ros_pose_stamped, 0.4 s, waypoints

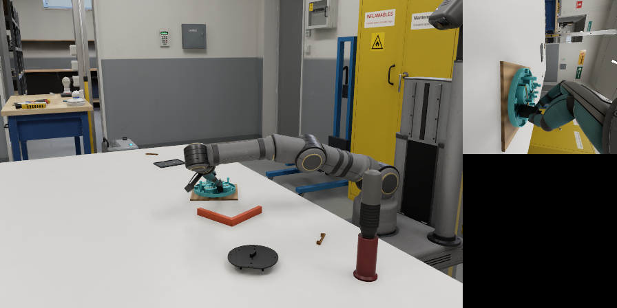R 486 -238 55, -67 -15 -72, 0 -98 20, 4, tips 13 27 104, 13 50 105, 5 38 52. Base. Camera 976 930 448, -41 -88 -23, -91 42 -1
pose: {position: {x: 0.4862, y: -0.2382, z: 0.0545}, orientation: {x: 0.928, y: -0.039, z: -0.359, w: 0.095}}
gripper: {position: 0.0042}
thumb: {thumb_x: 0.0129, thumb_y: 0.0270, thumb_z: 0.1037}
index: {index_x: 0.0131, index_y: 0.0499, index_z: 0.1050}
middle: {middle_x: 0.0053, middle_y: 0.0378, middle_z: 0.0525}
base: {forward: 0.0000, left: 0.0000, turn_left: 0.000}

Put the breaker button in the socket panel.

pose: {position: {x: 0.4870, y: -0.2392, z: 0.0505}, orientation: {x: 0.928, y: -0.038, z: -0.359, w: 0.094}}
gripper: {position: 0.0000}
thumb: {thumb_x: 0.0160, thumb_y: 0.0510, thumb_z: 0.0938}
index: {index_x: 0.0181, index_y: 0.0273, index_z: 0.0940}
middle: {middle_x: 0.0053, middle_y: 0.0378, middle_z: 0.0524}
